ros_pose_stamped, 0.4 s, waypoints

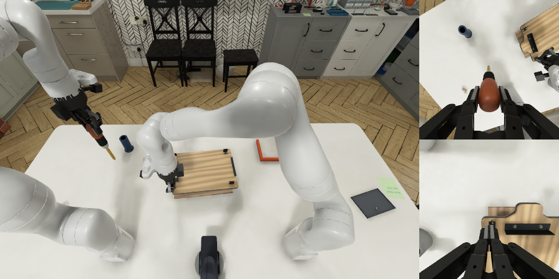R 254 141 892, -1 0 -100, 99 10 -1, 1. L 340 377 1130, 0 -1 -100, -41 -91 1, 34. Camera -84 -1 1581, 63 -1 -77, -1 -100 0
right_pose: {position: {x: 0.2538, y: 0.1414, z: 0.8919}, orientation: {x: -0.670, y: -0.742, z: 0.003, w: 0.001}}
right_gripper: {position: 0.0008}
left_pose: {position: {x: 0.3403, y: 0.3769, z: 1.1302}, orientation: {x: 0.978, y: -0.207, z: -0.001, w: 0.006}}
left_gripper: {position: 0.0343}

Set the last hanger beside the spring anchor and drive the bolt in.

right_pose: {position: {x: 0.2530, y: 0.1416, z: 0.8845}, orientation: {x: -0.670, y: -0.742, z: 0.004, w: 0.000}}
right_gripper: {position: 0.0004}
left_pose: {position: {x: 0.3404, y: 0.3769, z: 1.1311}, orientation: {x: 0.978, y: -0.207, z: -0.001, w: 0.006}}
left_gripper: {position: 0.0003}
